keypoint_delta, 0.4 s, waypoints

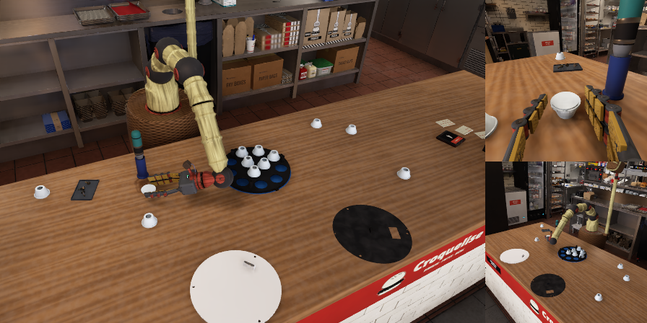R -314 950 1061, -97 24 3, 4 0 100, 68. Base. Camera 988, 2 61 79, 100 -3 0

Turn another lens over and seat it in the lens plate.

R500500500501501519500501481
